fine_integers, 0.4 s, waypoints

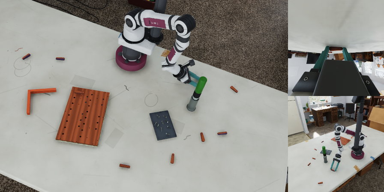R -5 395 14, -36 73 -58, -89 -45 0, 46. Camera 1062 356 1255, -56 -13 -82, -37 92 11
-530,39537,1390,-20723,12796,10627,4578

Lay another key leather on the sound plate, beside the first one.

-434,39563,2894,-20756,12830,10581,3616
